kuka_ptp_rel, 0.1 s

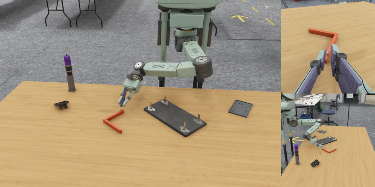R joints -17 90 105 132 -16 -90 78, 669 -333 53, 85 -31 -43, -35 -94 -1, 12. Torso joints 584. Base. Camera 1841 -113 788, -86 -9 -50, -10 99 -1

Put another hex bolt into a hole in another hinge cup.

PTP_REL {A1 0.57, A2 -0.64, A3 1.69, A4 -0.61, A5 3.05, A6 -0.78, A7 -1.21}
